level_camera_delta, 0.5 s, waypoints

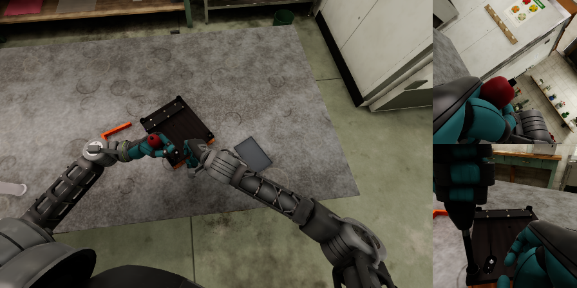R -111 641 194, -48 87 -12, -23 0 97, 7, tips 18 31 107, 18 63 108, 6 43 74, -10 40 66. L -119 493 151, 84 -2 -55, -55 1 -84, 0, tips 35 -65 102, 20 -38 68, 6 -37 68, -9 -34 62. Base. Camera 737, 0 93 36, 100 0 0

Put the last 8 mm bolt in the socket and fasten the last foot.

R500500500500500500501t500500501i500500500m500500500r500500500 L499508501500500501500t499498499i501492488m500493490r499491494 B500500500
